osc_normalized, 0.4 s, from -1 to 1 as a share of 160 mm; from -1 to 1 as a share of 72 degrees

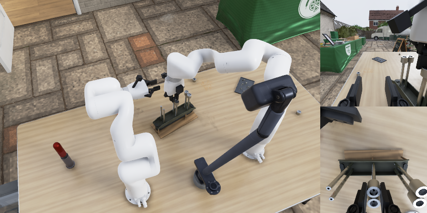R 400 0 221, 0 0 -100, 22 -98 0, 23. L 532 65 200, 1 -100 0, -100 -1 0, 42. Camera -383 346 1256, 57 -19 -80, -35 -94 -2

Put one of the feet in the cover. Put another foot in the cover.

[0.000, 0.000, 0.000, 0.000, 0.000, 0.000, 0.15, 0.000, 0.000, 0.000, 0.000, 0.000, 0.000, 0.06]
